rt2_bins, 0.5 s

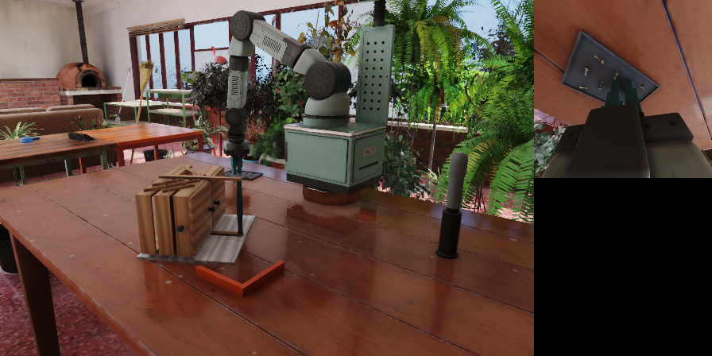R 32 -436 780, -3 -6 -100, 89 -46 0, 12. Camera 1039 683 1165, -70 -66 -27, -68 73 -1

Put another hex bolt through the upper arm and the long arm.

0 128 127 125 128 128 128 255
